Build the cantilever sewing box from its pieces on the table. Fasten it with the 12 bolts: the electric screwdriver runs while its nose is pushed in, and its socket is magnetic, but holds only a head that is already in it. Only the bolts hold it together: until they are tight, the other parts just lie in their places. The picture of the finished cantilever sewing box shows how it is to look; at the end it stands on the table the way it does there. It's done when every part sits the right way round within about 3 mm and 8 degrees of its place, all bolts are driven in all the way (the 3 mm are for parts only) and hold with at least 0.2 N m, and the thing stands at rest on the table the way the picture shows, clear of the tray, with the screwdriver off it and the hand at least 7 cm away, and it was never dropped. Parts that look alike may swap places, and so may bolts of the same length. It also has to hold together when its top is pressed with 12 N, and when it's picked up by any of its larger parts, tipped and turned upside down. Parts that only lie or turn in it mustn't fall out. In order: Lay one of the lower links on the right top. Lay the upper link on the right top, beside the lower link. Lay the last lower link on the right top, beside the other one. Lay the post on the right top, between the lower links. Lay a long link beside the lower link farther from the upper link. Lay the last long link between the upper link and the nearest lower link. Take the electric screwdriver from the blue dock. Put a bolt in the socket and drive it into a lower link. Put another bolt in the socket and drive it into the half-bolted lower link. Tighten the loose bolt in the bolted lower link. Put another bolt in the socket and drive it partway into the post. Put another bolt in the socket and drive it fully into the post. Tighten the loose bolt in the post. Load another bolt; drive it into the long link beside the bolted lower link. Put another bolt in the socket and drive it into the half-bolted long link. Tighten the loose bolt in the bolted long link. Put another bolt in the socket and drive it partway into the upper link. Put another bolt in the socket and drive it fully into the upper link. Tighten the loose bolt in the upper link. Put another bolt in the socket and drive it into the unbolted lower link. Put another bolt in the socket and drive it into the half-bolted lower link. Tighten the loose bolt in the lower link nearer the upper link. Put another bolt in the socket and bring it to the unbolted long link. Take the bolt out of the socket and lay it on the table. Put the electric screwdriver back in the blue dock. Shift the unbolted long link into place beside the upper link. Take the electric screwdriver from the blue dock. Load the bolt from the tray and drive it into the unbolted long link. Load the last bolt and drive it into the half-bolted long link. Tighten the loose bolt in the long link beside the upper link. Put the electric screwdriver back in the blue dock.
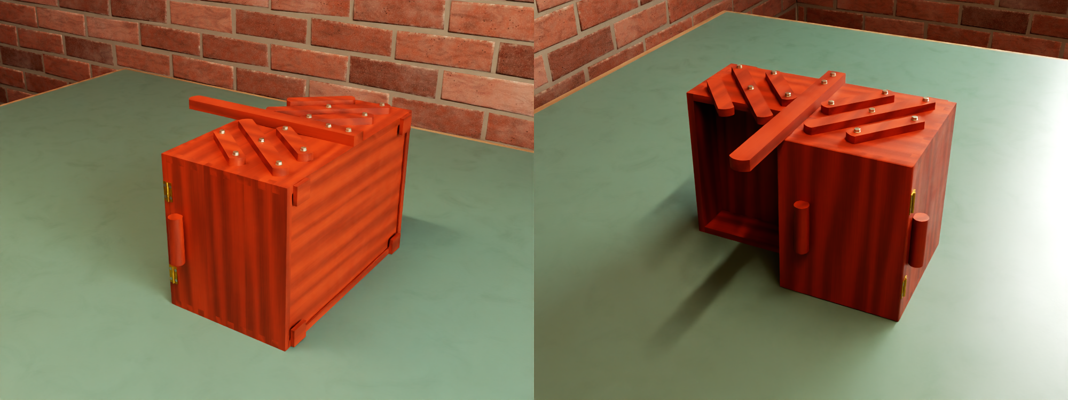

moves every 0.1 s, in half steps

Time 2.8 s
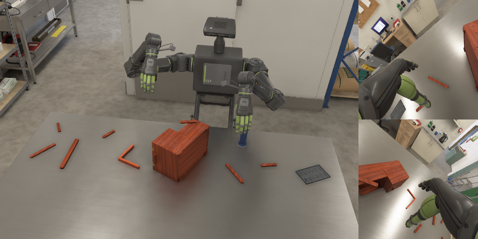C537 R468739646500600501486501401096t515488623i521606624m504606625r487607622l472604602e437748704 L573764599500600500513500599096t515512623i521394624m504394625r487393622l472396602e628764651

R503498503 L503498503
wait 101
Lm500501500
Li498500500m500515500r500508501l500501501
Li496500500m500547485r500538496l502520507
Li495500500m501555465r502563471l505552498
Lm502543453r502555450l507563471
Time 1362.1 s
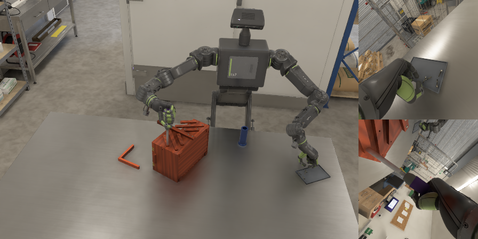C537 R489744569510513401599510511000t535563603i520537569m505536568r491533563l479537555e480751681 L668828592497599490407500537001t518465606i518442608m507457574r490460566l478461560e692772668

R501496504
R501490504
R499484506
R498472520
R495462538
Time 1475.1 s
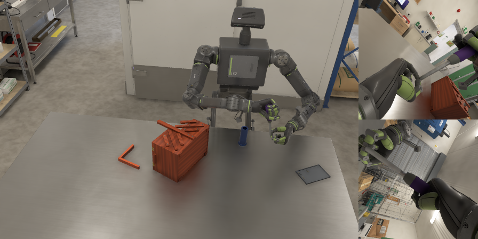C537 R618748592563509423577485562000t535563603i520537569m506536568r491533563l478537555e519770663 L616790609401509492491491599000t517459605i519446607m507455563r489458556l478458551e698798703

Rl500501499
Li503512491
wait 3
Rl500499500 L498496501
L500502503
Rl501499501 L500506503
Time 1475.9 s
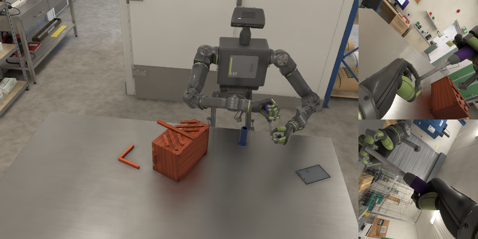C537 R618748592563509423577485562000t535563603i520537569m506536568r491533563l478537554e519769663 L616790609401509492491491599000t517459605i519446607m507455563r489458556l478458551e698798703

L500504500
L500502500
L500502503
Rl499501500 L500502503
hold
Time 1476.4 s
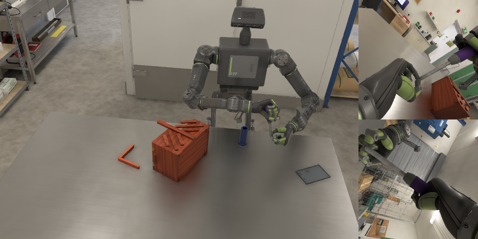C537 R618749592563508423577485562000t535563603i520537569m506536568r491533563l478538555e519770663 L617791609401509492491491599000t518459605i519446607m507455563r489458556l478458551e698799703

hold
hold
hold
hold
hold
Rm499508491
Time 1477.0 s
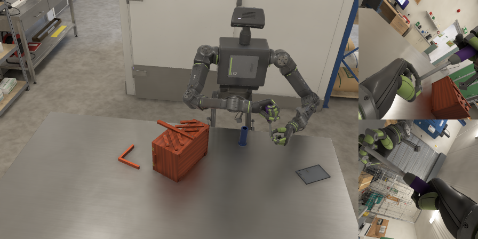C537 R618749592563508423577485562000t535563603i520537569m506536568r491533563l478538555e519771663 L617792609401509492491491599000t518459605i519446607m507455563r489458556l478458551e698798703

hold
hold
Rm500508491 Li503512490
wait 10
Rm501508491
Lt501492496
hold
Rr499510489
Rm500508491
hold
hold
hold
hold
hold
hold
hold
Rm499508491
hold
hold
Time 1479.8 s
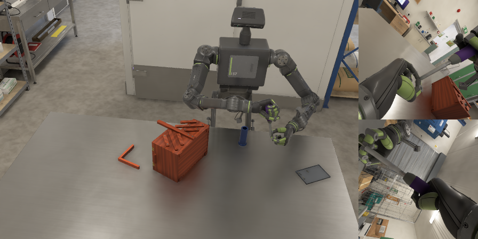C537 R618749592563507423577485562000t535563603i520537569m505536568r491533563l478538555e519771663 L617792609401509492491491599000t519459605i519447607m507455563r489458556l478458551e698798703

hold
Rm500508491
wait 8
Rm501508491
hold
hold
hold
hold
hold
Rm500508491
hold
hold
Lt501492497
hold
hold
Rm499508491
hold
hold
hold
hold
hold
hold
Rm500508490
hold
hold
hold
hold
Rm501508491
Lt500492497
hold
hold
Li503512489
hold
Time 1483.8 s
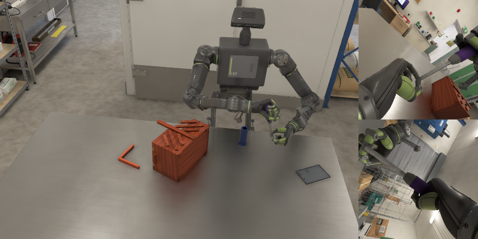C537 R618749592563507423577485562000t535563603i520537569m506536568r491533563l478538555e519771663 L617792609401509492491491599000t519459606i519446607m507455563r489458556l478458551e698798703

hold
hold
Rm500508491
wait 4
Rm499508490
hold
hold
hold
Lt500496498i502507494
L498496501t500499500i500501500
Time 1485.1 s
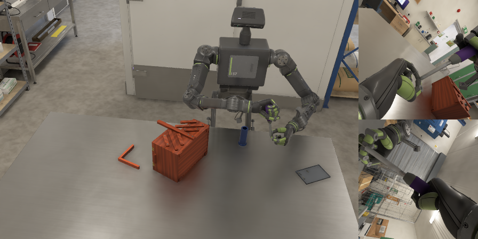C537 R618749592563508423577485562000t535563603i520537569m505536568r491533563l478538555e519771663 L617792609401509492491491599000t519459606i521446607m507455563r489458556l478458551e698798703

Rm500508491 Lt500502500i500498500
Lt500504500i498496500
hold
Li499497500m500501504r500501502l500501503
Lt499502500i499498501m500501506r500502506
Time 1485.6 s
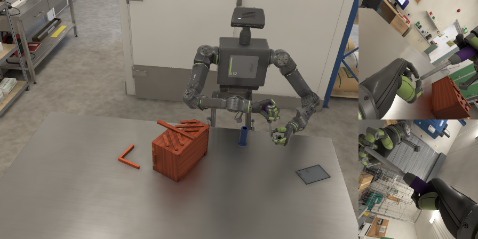C537 R618749592563508423577485562000t535563603i520537569m505536568r491533563l478538555e519770663 L617791609401509492491491599000t519463606i519442607m507456565r490458557l478459552e698798703

Lm499500507l501502506
Rm501508491 Lm499500506r500501503
Lm500500505r500500502l500500503
Lm500501504r500500502l500500502
Lm500500502l500500502
L500498503m500500501r500500502
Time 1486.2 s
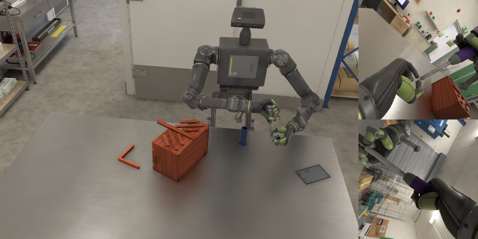C537 R618749592563508423577485562000t535563603i520537569m506536568r491533563l478538555e519770663 L617791609401509492491491599000t518464606i518441608m506457573r490460564l478460558e698798703

L503498503m500500501r500500502
L508498504m500500501
L511496504
R498490504500502503500m500508491 L517498504
R501476507496504508500 L521502506
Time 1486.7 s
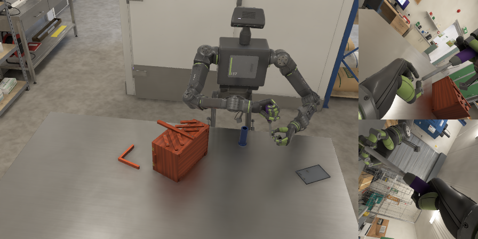C537 R618749592563508423577485562000t535563603i520537569m506536568r491533563l478538555e519770663 L619791609401509492491491599000t518464606i518441608m506457574r490460565l478460559e699798704

R502456512494506515500 L525504505499504496500
R502436519492508522500 L527502504497510490500
R486426517489510525500 L527498501493518485500
R455434514489510522500 L526494500491524479500
R425456507496510517500 L520492499489526478500
